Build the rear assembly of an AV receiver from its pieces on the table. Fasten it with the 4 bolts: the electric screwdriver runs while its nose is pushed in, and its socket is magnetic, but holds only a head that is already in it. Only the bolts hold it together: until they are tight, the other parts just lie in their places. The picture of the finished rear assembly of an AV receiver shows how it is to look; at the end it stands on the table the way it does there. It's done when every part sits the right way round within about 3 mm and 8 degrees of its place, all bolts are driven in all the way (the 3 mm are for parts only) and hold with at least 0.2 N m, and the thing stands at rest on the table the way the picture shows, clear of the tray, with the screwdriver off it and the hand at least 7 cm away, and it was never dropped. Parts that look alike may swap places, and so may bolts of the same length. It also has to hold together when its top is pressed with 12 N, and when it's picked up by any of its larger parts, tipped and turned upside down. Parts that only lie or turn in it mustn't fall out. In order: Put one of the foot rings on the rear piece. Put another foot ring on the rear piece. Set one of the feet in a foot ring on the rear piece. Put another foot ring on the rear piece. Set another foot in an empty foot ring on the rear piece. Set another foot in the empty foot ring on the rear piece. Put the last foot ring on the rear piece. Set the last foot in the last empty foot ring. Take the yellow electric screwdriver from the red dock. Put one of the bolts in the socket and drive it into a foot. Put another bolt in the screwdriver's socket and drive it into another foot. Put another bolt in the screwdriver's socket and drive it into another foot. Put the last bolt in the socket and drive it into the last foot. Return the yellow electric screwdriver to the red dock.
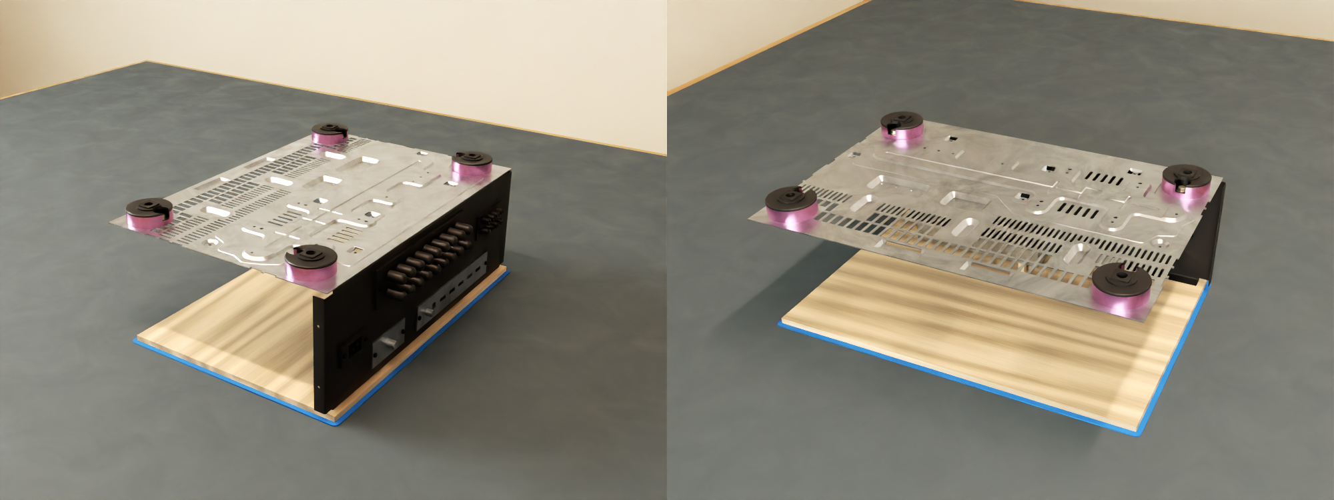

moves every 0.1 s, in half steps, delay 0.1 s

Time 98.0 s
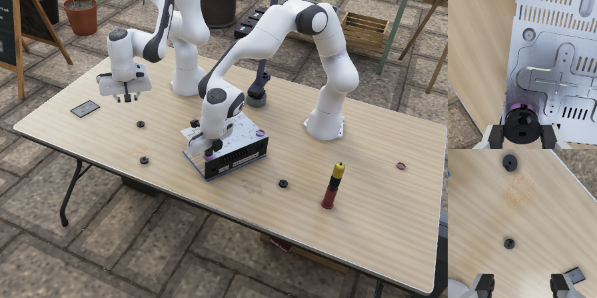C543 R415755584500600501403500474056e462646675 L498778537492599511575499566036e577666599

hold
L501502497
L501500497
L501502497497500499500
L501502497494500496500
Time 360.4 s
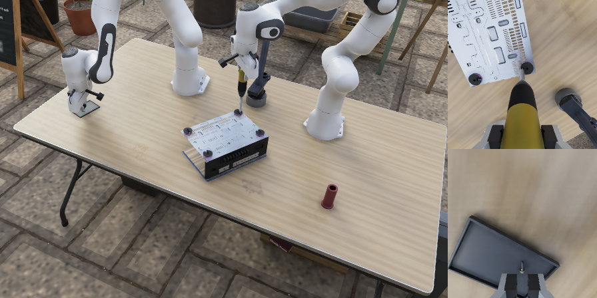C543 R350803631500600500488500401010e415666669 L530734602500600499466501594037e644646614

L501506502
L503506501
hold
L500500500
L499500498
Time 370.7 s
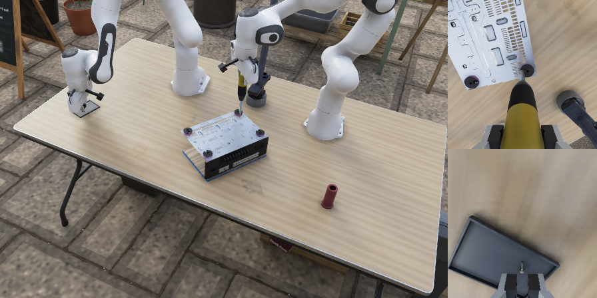C543 R350803631500600500488500401010e415666669 L531738602500600500466500594037e643645614

L500506500
hold
L500506500
L500506500
hold
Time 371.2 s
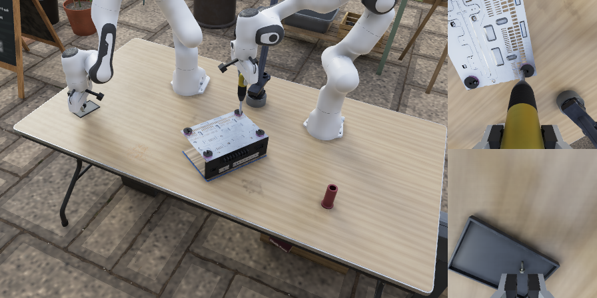C543 R350803631500600500488500401010e415666669 L531739602500600500466500594037e642645614

L500506500
hold
hold
hold
hold
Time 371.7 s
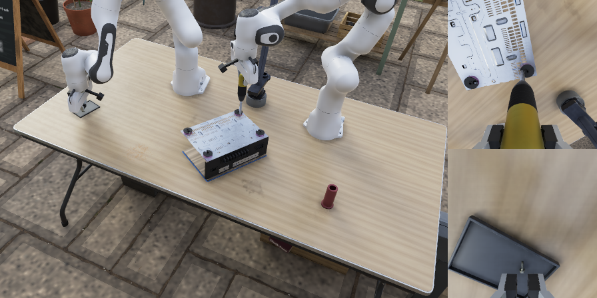C543 R350803631500600500488500401010e415666669 L531739602500600500466500594037e642645614

hold
L500506500
hold
hold
hold
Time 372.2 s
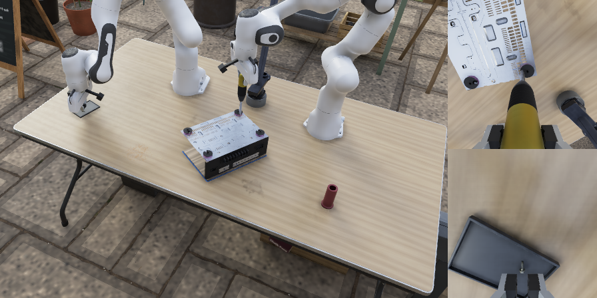C543 R350803631500600500488500401010e415666669 L531739602500600500465500594037e642645614

hold
hold
hold
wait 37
R498504501
R492512501500502500500
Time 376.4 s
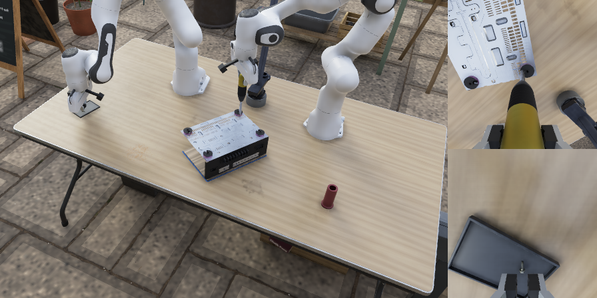C543 R350803631500600500488500401010e415666669 L531739602500600500466500594037e642645614

R487516501500504500500
R491516500500504500500
R496514500
R498510501
R499508503
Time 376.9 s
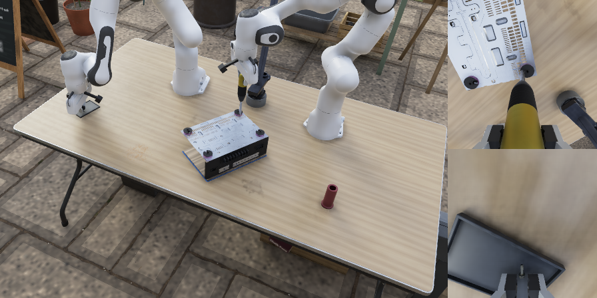C543 R348807631500600500486500401010e412669668 L531739602500600500466500594037e642645614

R501506502
R501506502
R500504500
hold
hold
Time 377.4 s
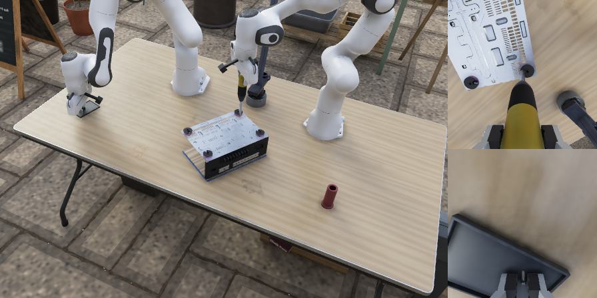C543 R348809631500600500486500401010e411670668 L531739602500600500466500594037e642645614

R500500500501500502497
hold
R500500500500500500509
R498500501500502500497
hold
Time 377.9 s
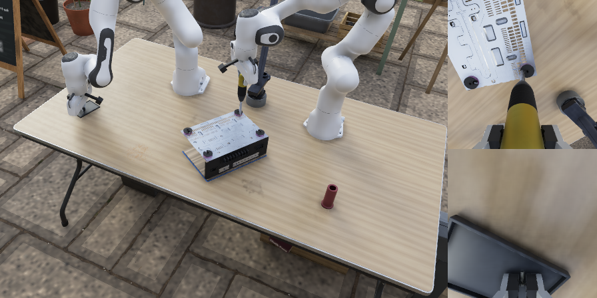C543 R348809631499600500486500401007e412670667 L531739602500600500466500594037e642645614

R500500500500500500500
hold
hold
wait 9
R500494500 L501500502
R499490503 L501492502
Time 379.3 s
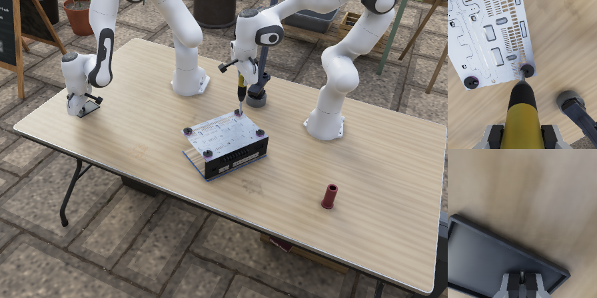C543 R348809631499600500486500401006e412670667 L531739602500600500466500594037e642645614

R495492504 L501482502
R494500507 L500474500
R495504504 L500466500
R498506501 L500472500
R500506500 L498482501
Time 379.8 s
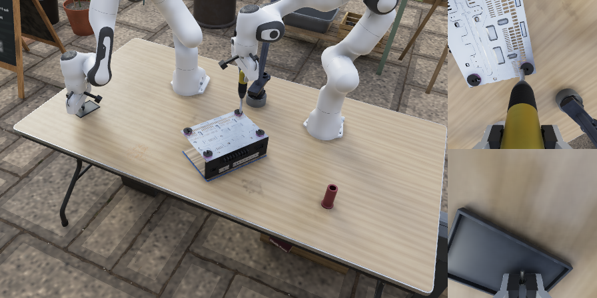C543 R347808633499600500486500401006e412670668 L531734602500600499466501594037e645646614

R500504500500500500504
R500502500 L500498500
R500500500
R500492500
R503484501
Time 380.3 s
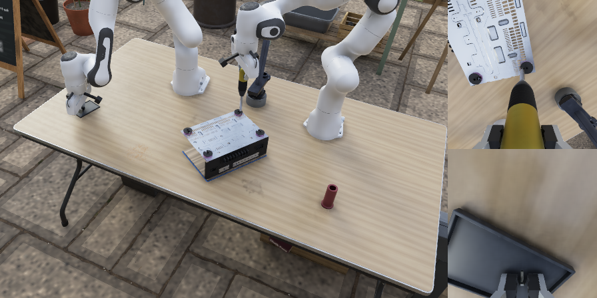C543 R347809633499600500485500401010e411670668 L531733603500600499466501594037e645646614

R508480499
R514482498500500500497
R516486497500500500509
R514492498
R508496499499500498505
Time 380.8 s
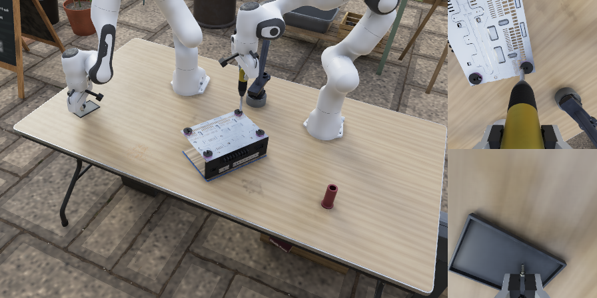C543 R350804632499600500485500401009e415666669 L531733603500600500466500594037e645646614

hold
R498500501500500500500
hold
R500502500
hold
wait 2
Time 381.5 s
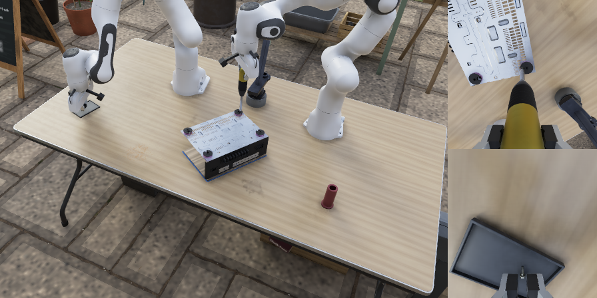C543 R351804632500600500485500401008e415666669 L531733603500600499466501594037e645646614

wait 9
R500502500
R500512500
R498518501
R498518501
R500512500
R500510500
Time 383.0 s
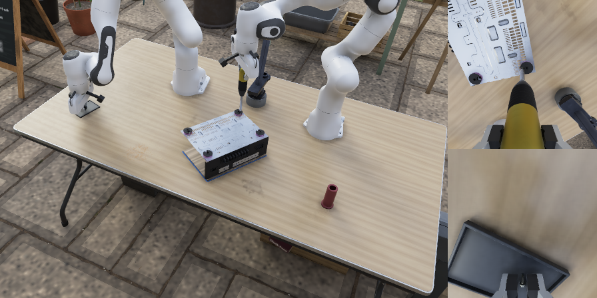C543 R350807632500600500485500401008e413668668 L531733603500600499466501594037e645646614

R498506501
R498504501
R500504500
hold
hold
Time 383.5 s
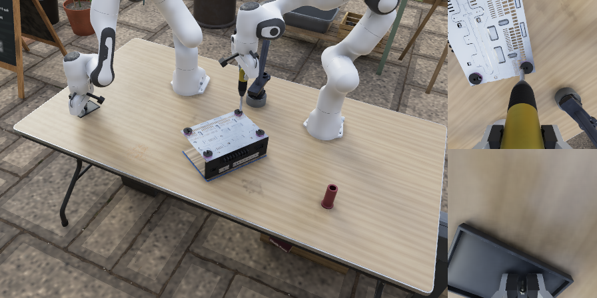C543 R350809632500600500485500401008e412669668 L531733603500600499466501594037e645646614

hold
hold
hold
hold
R500498500
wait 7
R500500500500500500492
hold
hold
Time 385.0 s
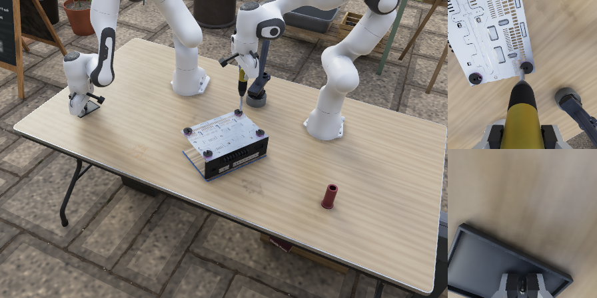C543 R350809632500600500485500401008e412669668 L531733603500600499466501594037e645646614

hold
hold
hold
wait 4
R499500498500500500509
hold
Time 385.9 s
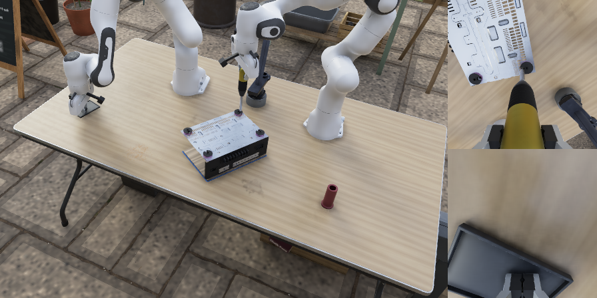C543 R350809632499600500485500401002e412669668 L531733603500600499466501594037e645646614

R500500500
hold
R500500500500500500509
R500500500
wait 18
R500496500 L500496500
R502478499 L496488500
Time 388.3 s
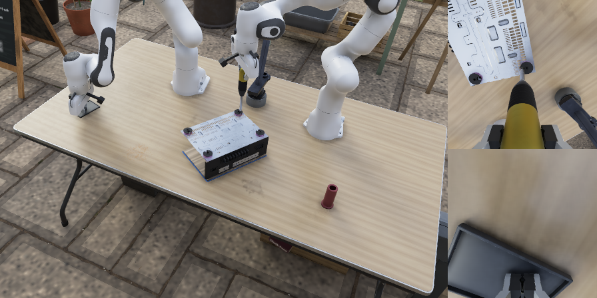C543 R350809632500600500485500401002e412669668 L531733603500600499466501594037e645646614

R508456499501506497500 L489480500
R527440492501522488500 L480474500500498500500
R549440487504538479500 L471470500500494500500
R559450484509550472500 L460468498500492500500
R562460483514558467500 L453470497500490500500
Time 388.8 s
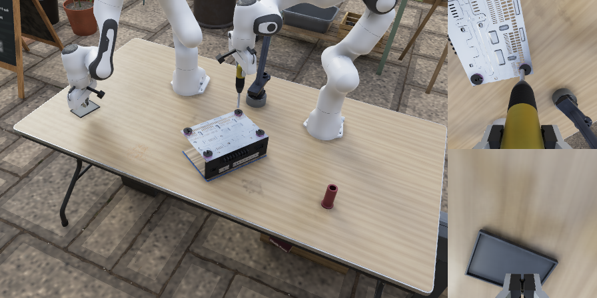C543 R356798631507600500470502404002e420662670 L527728603500600499464501593037e643645614

R566464481517562464500 L446472498500490500500
R566464481519562465500 L442472498501490502500
R568468480524560465500 L440472499501488502500
R571470481528558465500 L439472497500488500500
R572472479533558465500 L439474497500488500500
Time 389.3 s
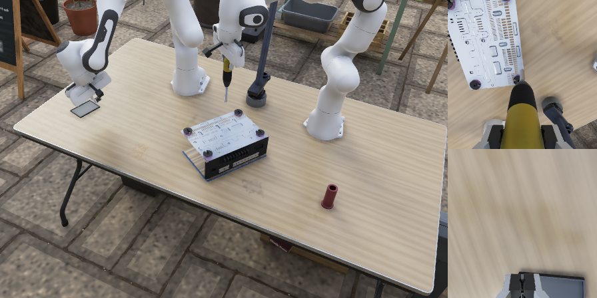C543 R375787626539592504427534441002e428657669 L511720602500600500454500589037e627644613

R571474477537556466500 L438474495500488500500
R572476479539552465500 L439476497499488503500
R571476481542550466500 L438478499499490503500
R571478483544548467500 L438480499501490502500
R573482482549546467500 L438480499500490500500
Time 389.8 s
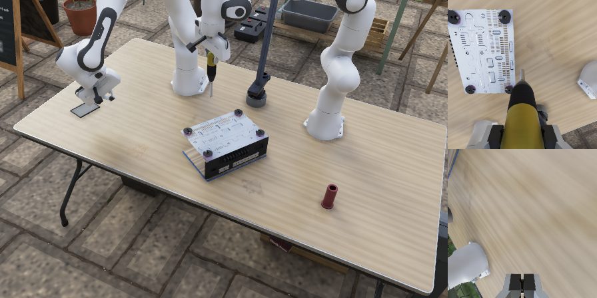C543 R392781621564576507424565493002e428658667 L496714601500600499445501584037e615646612

R572482480553542467500 L437482498500488500500
R572480479555538466500 L437484498500488500500
R569480478556536468500 L437486498501488502500
R569482478558532469500 L438486499501490502500
R572482479560528468500 L436488500500490500500
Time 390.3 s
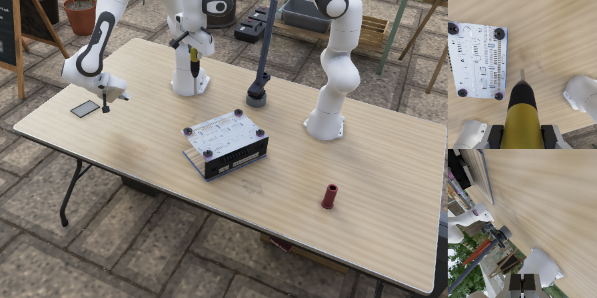C543 R410775615586551509452571552002e427660663 L480710601500600500437501577037e600650610

R572480479562524468500 L436490498498488501500
R570482479565520468500 L440494499498490501500
R570482479565516469500 L445496499501494502500
R574484480565514469500 L452500500501496502500e451534504
R578484478562510472500 L461502500
